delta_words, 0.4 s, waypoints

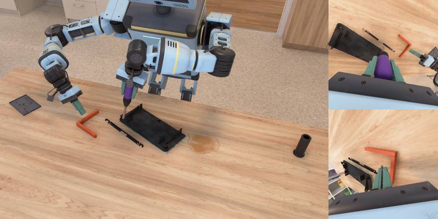R -371 877 1011, 51 81 -28, -75 58 32, 2. L -135 698 920, -22 97 12, -92 -25 29, 34. Base. Camera 942, 1 65 76, 100 -1 0

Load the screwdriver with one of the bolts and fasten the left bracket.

R right 60 up 5 near 19 tipnear 19 ccw 22 tipleft 2 close 2 L up 1 tipaway 0 close 9 B500500500
